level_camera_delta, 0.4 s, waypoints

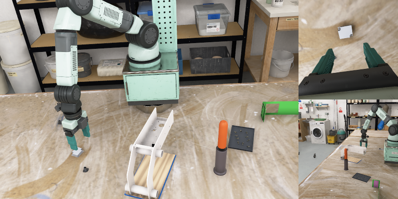R -338 740 890, 0 100 0, 42 0 91, 74. Camera 1579, -4 54 84, 100 8 0

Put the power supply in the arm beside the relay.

R467537513500501500500
